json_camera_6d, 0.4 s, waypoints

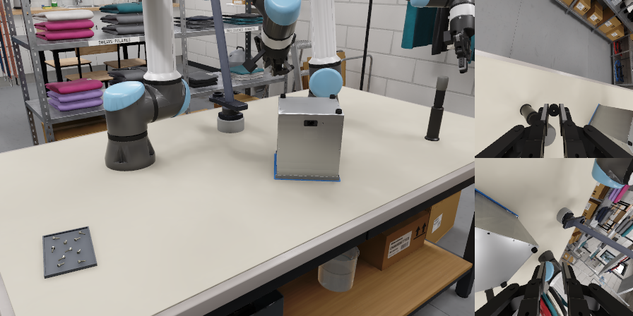R 92 -250 1149, -1 27 96, -63 -75 20, 25. L 715 -299 1349, -10 97 -21, -64 -22 -73, 16. Camera 521, 0 -92 -39
{"right": {"position": [0.092, -0.250, 1.149], "rotation": [-0.773, 0.609, -0.179, -0.634, -0.747, 0.201], "gripper": 0.025}, "left": {"position": [0.715, -0.299, 1.349], "rotation": [0.758, -0.058, -0.649, -0.644, -0.222, -0.732], "gripper": 0.016}}

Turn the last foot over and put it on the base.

{"right": {"position": [0.080, -0.247, 1.126], "rotation": [-0.820, 0.571, 0.034, -0.571, -0.821, 0.016], "gripper": 0.025}, "left": {"position": [0.656, -0.300, 1.282], "rotation": [0.772, -0.147, -0.618, -0.623, -0.366, -0.692], "gripper": 0.010}}
